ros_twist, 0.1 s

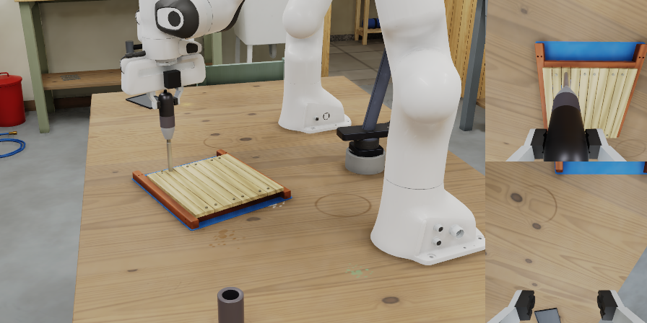R 440 -331 259, -5 14 -99, 93 36 0, 60. L 497 -32 208, 0 0 -100, -93 -37 0, 36. Camera 587 1299 625, -18 -90 -40, -98 21 -2

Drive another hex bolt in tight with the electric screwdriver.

right_twist: {linear: {x: 0.000, y: 0.000, z: 0.000}, angular: {x: 0.00, y: 0.00, z: 0.00}}
right_gripper: {position: 0.060}
left_twist: {linear: {x: -0.009, y: -0.003, z: -0.005}, angular: {x: 0.00, y: 0.00, z: 0.00}}
left_gripper: {position: 0.000}
